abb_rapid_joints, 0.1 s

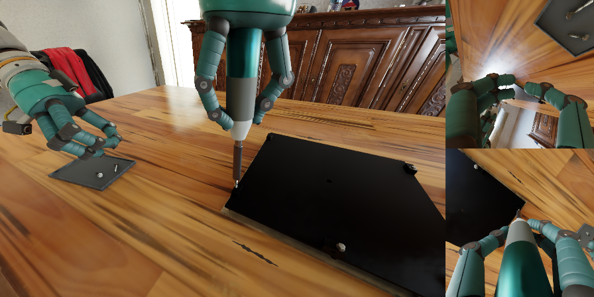R joints 94 44 -63 116 88 -97 -6, 388 -41 928, 0 2 -100, -13 99 2, 23, tips 0 -22 145, 12 19 146, -12 18 146. L joints 87 74 -89 98 -42 55 28, 440 172 848, -21 -64 -74, 94 7 -32, 12, tips 0 15 129, 12 -14 131, -12 -14 130. Torso joints 442. Base. Camera 194 -6 1001, 84 -6 -54, -7 -100 0
T_ROB_R: MoveAbsJ [94.3,43.8,-63.0,116.2,88.2,-96.6,-6.0], vmax, fine, tool0;
T_ROB_R: g_MoveTo 23.4;
T_ROB_R: Set_thumb [0.0,-22.0,145.0];
T_ROB_R: Set_index [11.5,19.2,146.0];
T_ROB_R: Set_middle [-11.5,17.8,146.4];
T_ROB_L: MoveAbsJ [87.3,74.4,-88.9,97.6,-42.0,55.0,27.8], vmax, fine, tool0;
T_ROB_L: g_MoveTo 12.0;
T_ROB_L: Set_thumb [0.0,15.2,129.3];
T_ROB_L: Set_index [11.5,-13.9,130.8];
T_ROB_L: Set_middle [-11.5,-13.9,130.4];
Set_torso [442.1];
Set_base [0.0,0.0,0.0];

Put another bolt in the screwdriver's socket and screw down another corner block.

T_ROB_R: MoveAbsJ [94.3,43.8,-62.9,116.2,88.4,-96.6,-6.0], vmax, fine, tool0;
T_ROB_R: g_MoveTo 8.9;
T_ROB_R: Set_thumb [0.0,1.2,135.0];
T_ROB_R: Set_index [11.5,-0.6,137.7];
T_ROB_R: Set_middle [-11.5,1.4,139.6];
T_ROB_L: MoveAbsJ [86.9,74.6,-86.6,98.6,-49.1,56.1,13.2], vmax, fine, tool0;
T_ROB_L: Set_thumb [0.0,15.1,129.3];
T_ROB_L: Set_index [11.5,-13.8,130.8];
T_ROB_L: Set_middle [-11.5,-13.8,130.5];
Set_base [-0.1,0.1,0.0];
